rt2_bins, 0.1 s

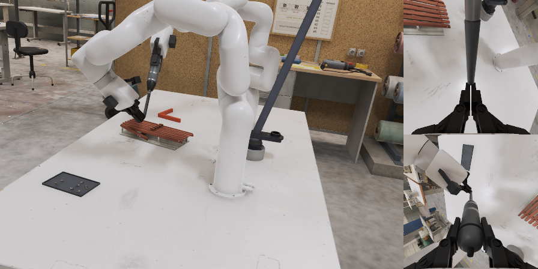R 397 128 355, -6 65 -76, 7 -76 -65, 35. L 401 286 198, -62 -29 -73, -76 46 46, 2. Camera -16 1429 593, 15 -93 -35, -97 -20 10

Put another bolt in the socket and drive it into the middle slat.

0 128 128 128 128 128 128 198 128 128 128 128 128 128 210
